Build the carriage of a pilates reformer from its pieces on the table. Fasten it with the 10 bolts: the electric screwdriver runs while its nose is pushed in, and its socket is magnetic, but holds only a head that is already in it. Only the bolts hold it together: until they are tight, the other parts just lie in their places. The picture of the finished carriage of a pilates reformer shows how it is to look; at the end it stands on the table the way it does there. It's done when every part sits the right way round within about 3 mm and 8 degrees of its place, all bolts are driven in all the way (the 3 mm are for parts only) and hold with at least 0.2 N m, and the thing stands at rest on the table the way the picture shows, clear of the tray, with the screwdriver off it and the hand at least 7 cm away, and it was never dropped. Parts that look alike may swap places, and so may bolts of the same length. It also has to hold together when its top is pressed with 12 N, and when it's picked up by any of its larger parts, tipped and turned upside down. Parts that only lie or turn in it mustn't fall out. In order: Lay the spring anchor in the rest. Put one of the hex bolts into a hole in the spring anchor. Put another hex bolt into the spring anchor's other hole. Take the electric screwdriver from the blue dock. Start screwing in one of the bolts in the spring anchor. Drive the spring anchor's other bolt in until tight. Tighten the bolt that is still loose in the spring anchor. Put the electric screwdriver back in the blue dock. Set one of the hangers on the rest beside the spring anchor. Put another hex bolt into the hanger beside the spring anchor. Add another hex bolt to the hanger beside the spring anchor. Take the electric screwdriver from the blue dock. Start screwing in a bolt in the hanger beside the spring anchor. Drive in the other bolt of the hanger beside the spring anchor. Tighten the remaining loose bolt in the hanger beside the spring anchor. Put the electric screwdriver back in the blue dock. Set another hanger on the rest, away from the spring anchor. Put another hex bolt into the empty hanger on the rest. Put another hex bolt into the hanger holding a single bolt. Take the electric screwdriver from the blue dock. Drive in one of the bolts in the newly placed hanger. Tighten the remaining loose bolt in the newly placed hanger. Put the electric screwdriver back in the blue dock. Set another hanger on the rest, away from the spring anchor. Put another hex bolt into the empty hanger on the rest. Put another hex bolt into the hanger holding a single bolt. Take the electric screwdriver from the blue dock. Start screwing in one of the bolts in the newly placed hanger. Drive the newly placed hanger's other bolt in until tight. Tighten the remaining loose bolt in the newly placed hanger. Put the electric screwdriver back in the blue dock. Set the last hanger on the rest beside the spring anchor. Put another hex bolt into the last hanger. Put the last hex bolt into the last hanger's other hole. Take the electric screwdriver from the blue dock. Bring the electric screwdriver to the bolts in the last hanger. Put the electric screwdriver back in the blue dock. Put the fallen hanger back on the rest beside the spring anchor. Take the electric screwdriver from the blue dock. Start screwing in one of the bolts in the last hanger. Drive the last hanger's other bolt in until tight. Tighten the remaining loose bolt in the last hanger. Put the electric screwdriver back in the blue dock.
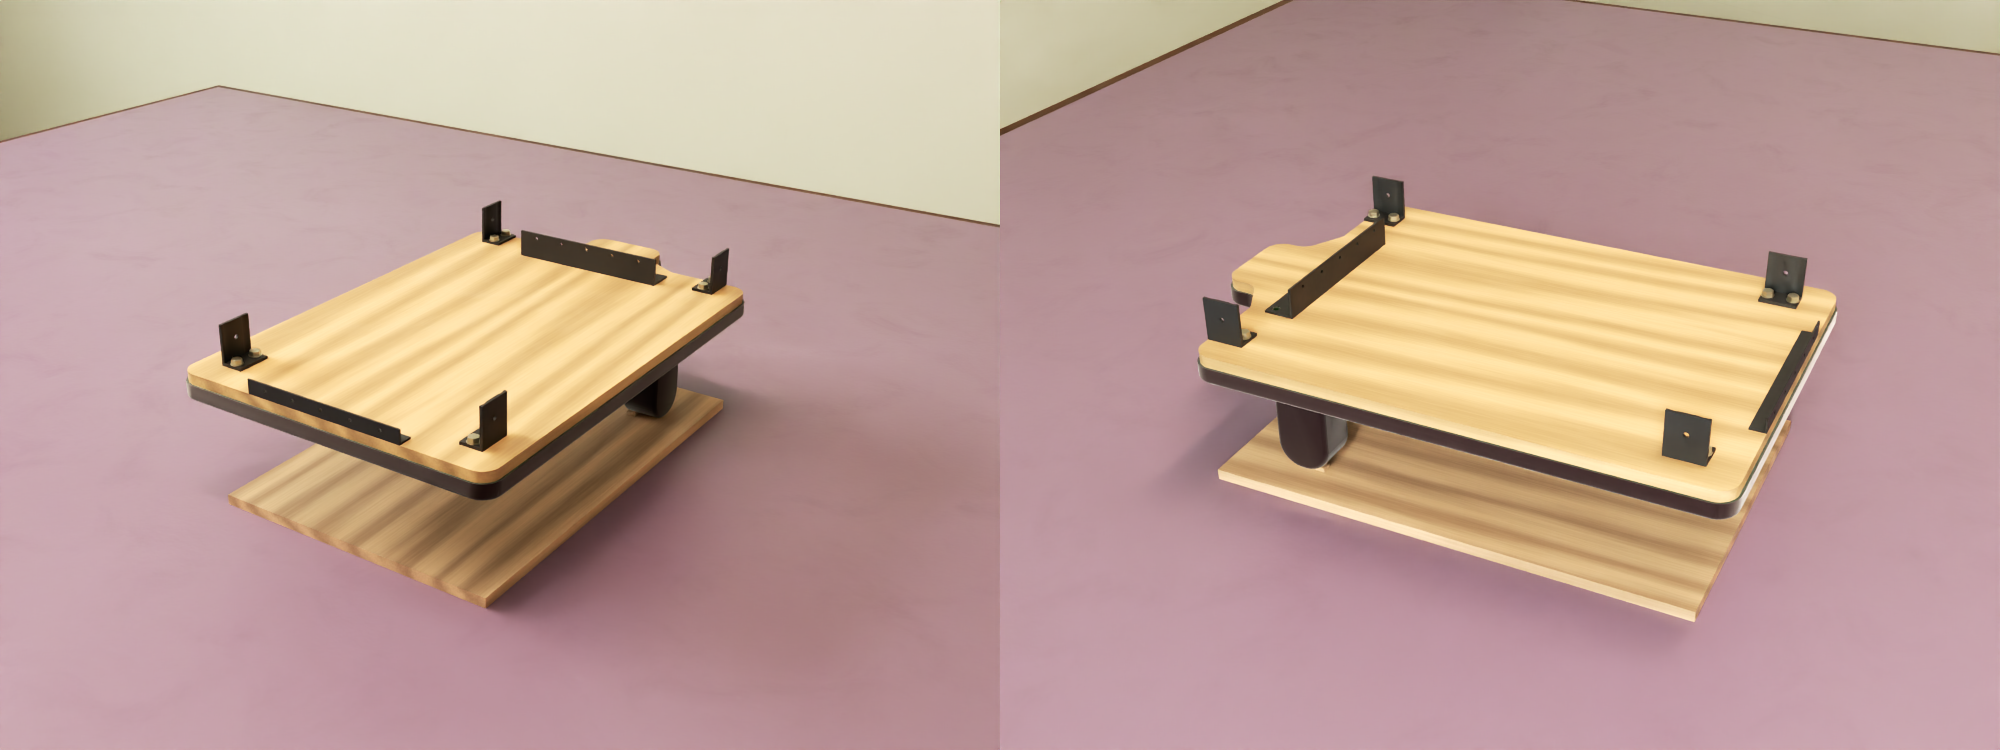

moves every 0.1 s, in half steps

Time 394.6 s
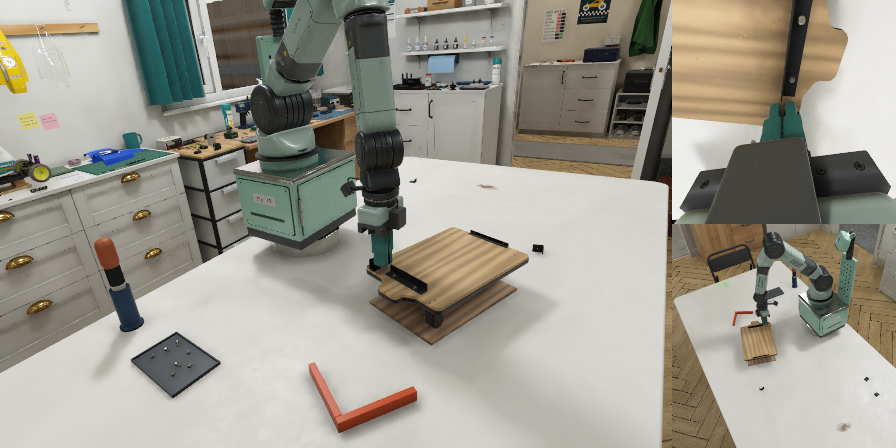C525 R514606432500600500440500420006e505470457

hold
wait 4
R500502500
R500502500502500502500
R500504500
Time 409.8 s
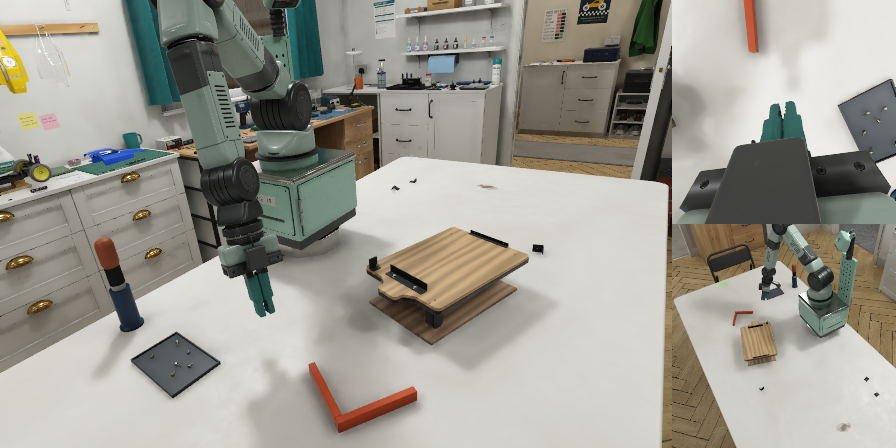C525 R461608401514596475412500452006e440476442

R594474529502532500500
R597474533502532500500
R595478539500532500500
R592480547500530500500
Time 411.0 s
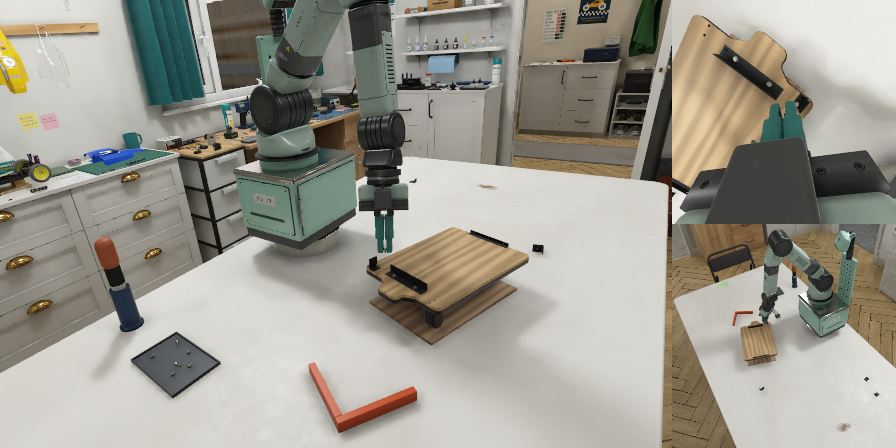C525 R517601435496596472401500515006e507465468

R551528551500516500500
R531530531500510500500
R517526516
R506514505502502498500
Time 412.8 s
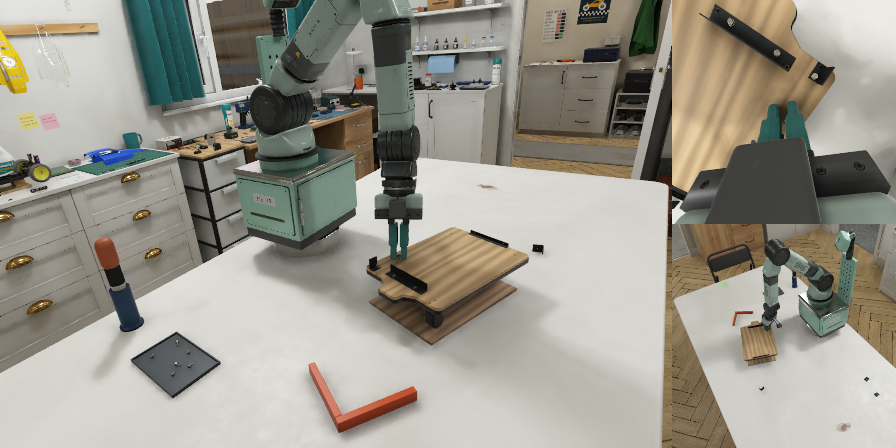C525 R523608440494596473402500522015e516472467

hold
hold
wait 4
Re518502524
hold
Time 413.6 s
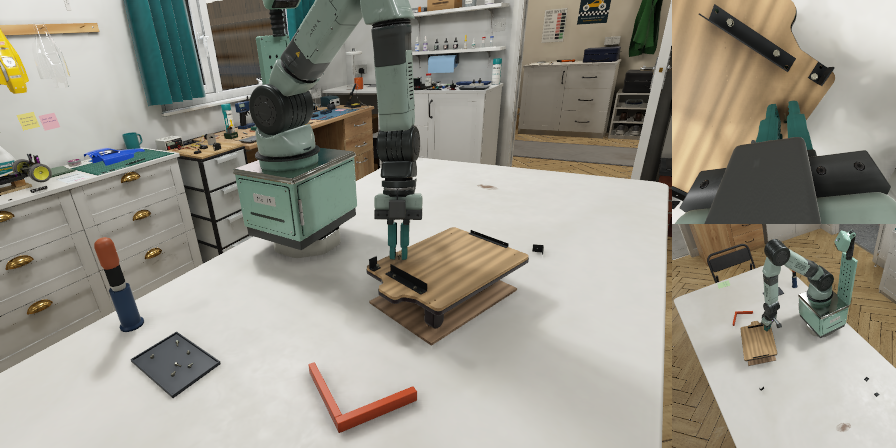C525 R523608440494596473402500522013e518472469

hold
hold
hold
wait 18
R500498500498500500500
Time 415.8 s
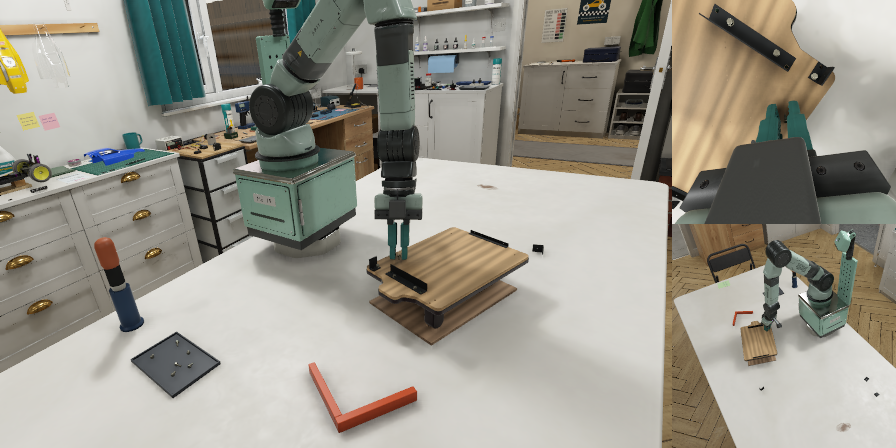C525 R523608440494596473402500522013e519472470

R500492500490500501500
R498488500480500504500
R498488500471498507500
R500490500467498509500
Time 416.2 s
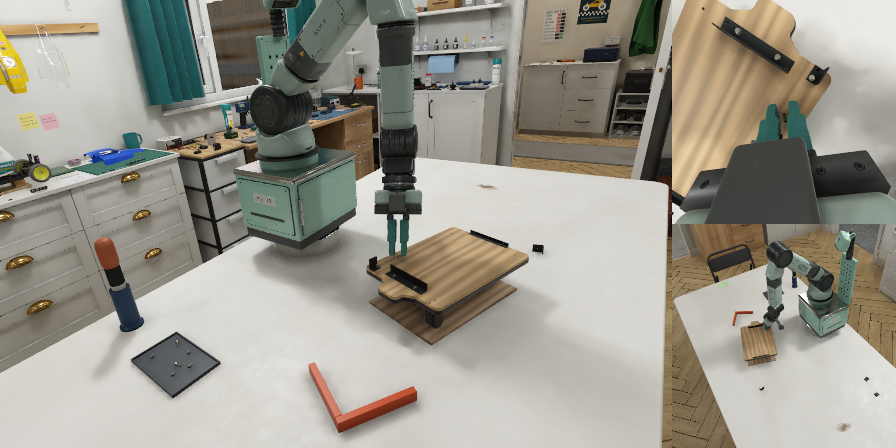C525 R523606440491590458402500521013e520472472

R502492500463498507500
R502494502463500507500
R502496502463500507500
R502496502463498509500
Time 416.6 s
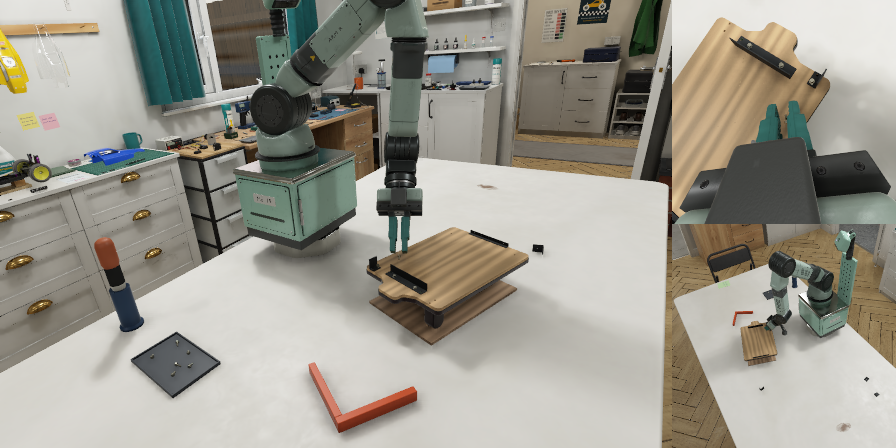C525 R523605440487578439402501521013e529478479

R502496502463498509500
R502496502463498507500
R500498502463500507500
R500498502463500507500
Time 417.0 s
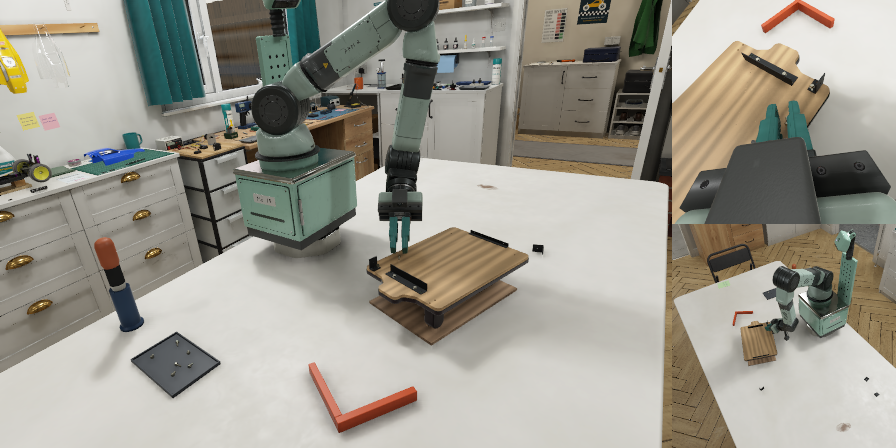C525 R523604441483555418402500520013e540489489

R500498502463498507500
R500498504465498507500
R502500504465498507500
R500500502469500505500
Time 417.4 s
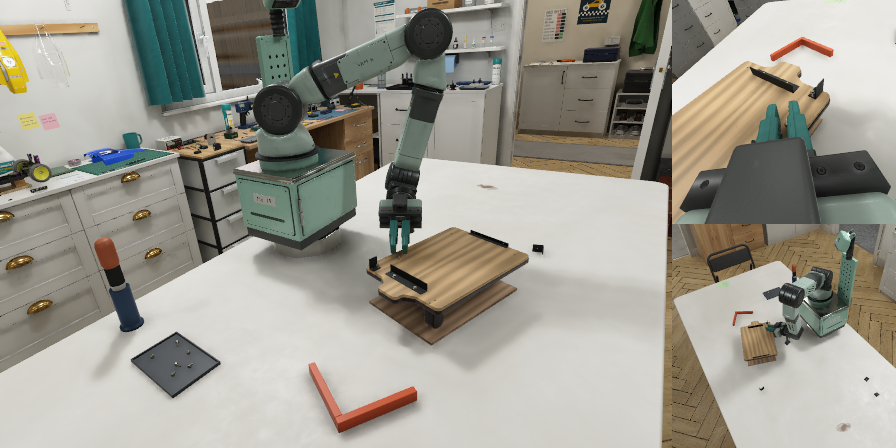C525 R524604441482532407402500519013e549503499

R500500502478500504500
R500500502486500503500
hold
R500502500498500500500
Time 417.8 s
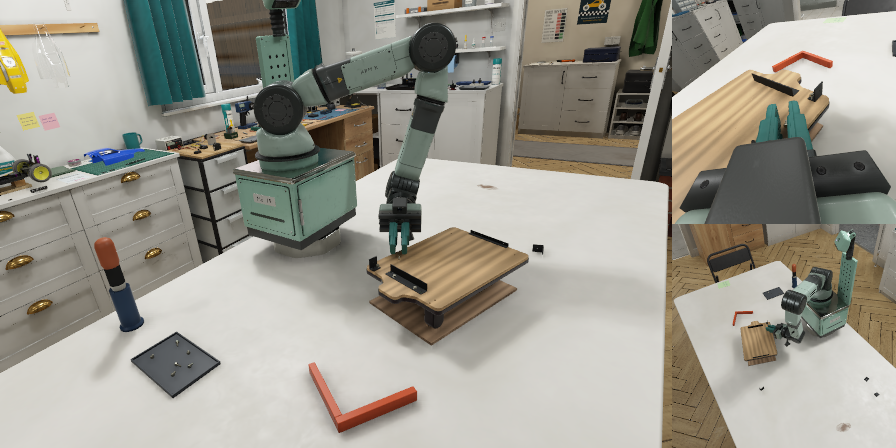C525 R523604442482524405402500519013e552510502

hold
hold
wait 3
R500504500
R502508500500500502500
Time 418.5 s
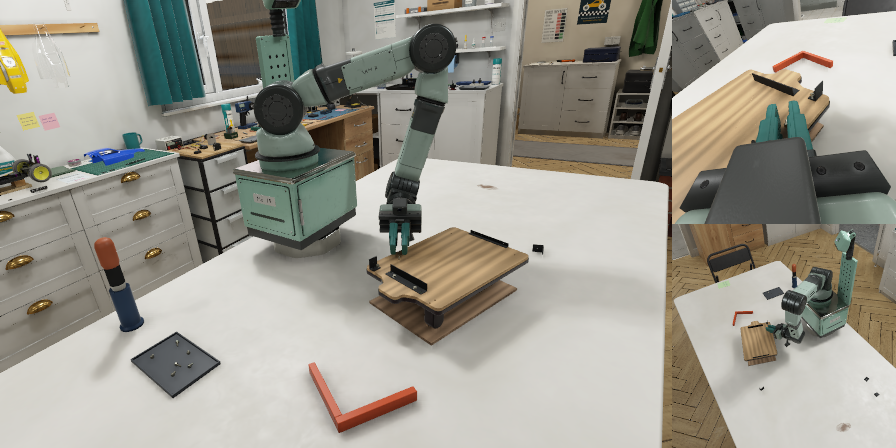C525 R523604442482524405402500519013e552511502

R502508500
R500506502
hold
R500502500502500500487
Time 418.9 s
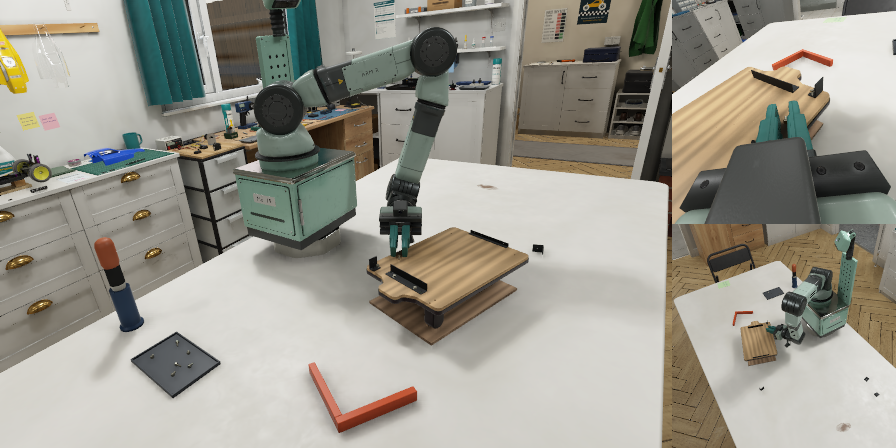C525 R523606442481523405402500519013e553513503

hold
R500500500500500500500
hold
hold
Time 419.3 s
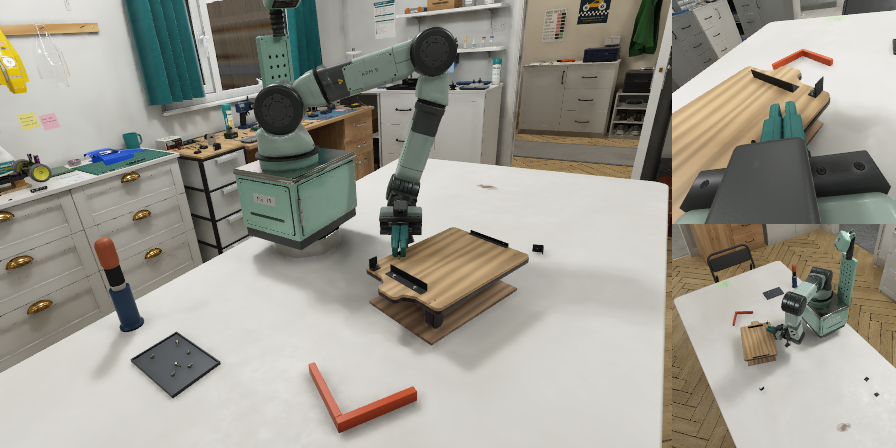C525 R524606442481524405402499519006e552512502

hold
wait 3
Re500500518
hold
hold
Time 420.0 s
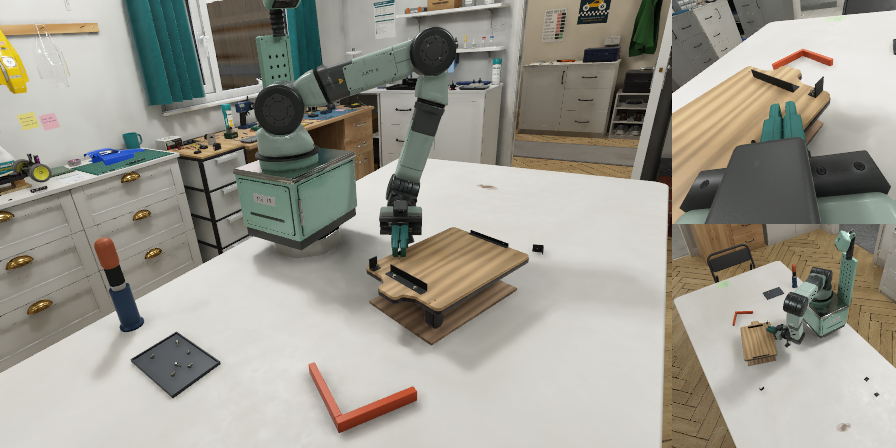C525 R524606442481524405402499519006e553513505

hold
hold
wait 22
R500498498
R501490492508498499500
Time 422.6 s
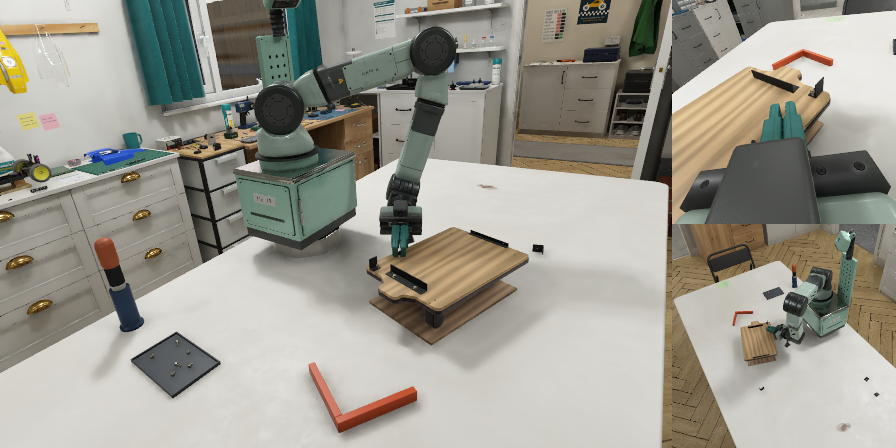C525 R524606442481524405402499519006e553512505

R502478482516496498500
R503476472527494495500
R503480468533494495500
R501484468537492495500
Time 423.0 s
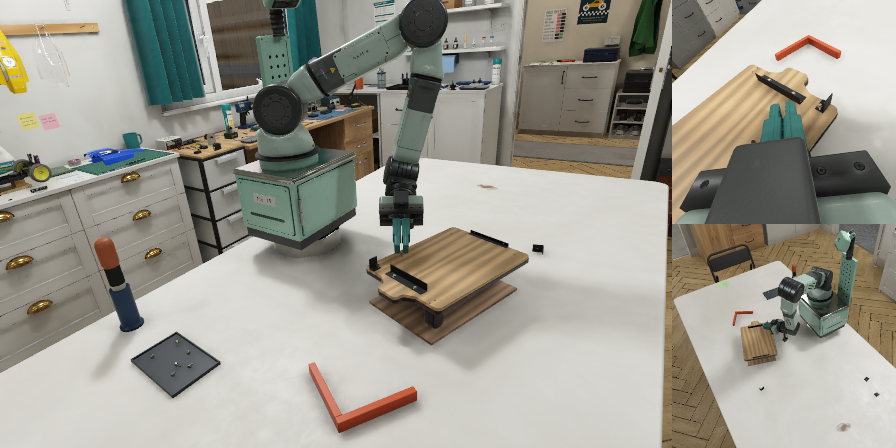C525 R524601437486540410401500515006e547498497

R499488470537492495500
R497490472539492496500
R495492473538492498500
R492494477536492497500
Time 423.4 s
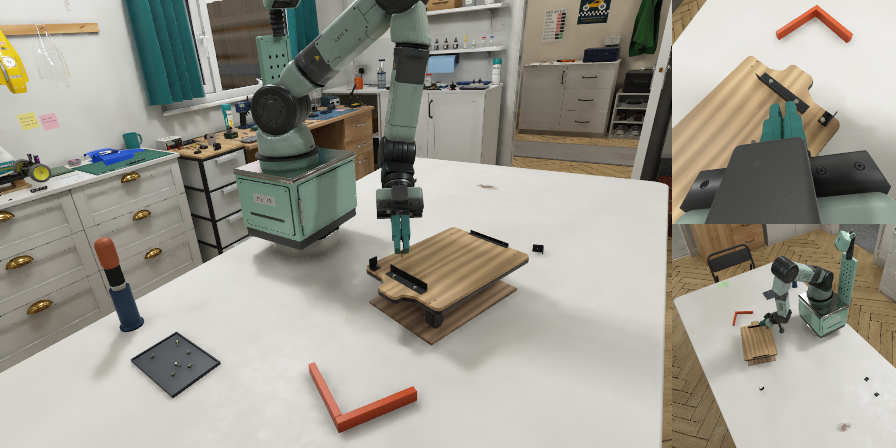C525 R524599431493564423400499509006e534481485

R490494481536492497500
R489496485538492498500
R487498487538490498500
R485500489536492499500
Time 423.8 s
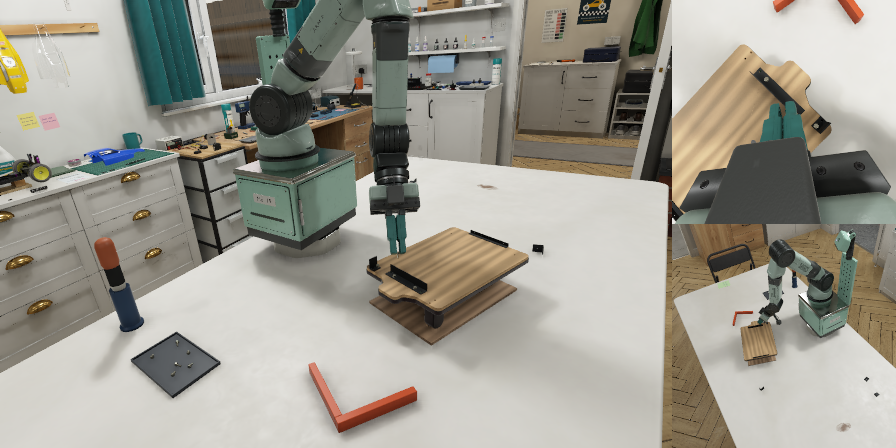C525 R521598427499584445400500502006e519470475

R483500492538492500500
R480500496538492502500
R478502498538492502500
R476506502538492502500
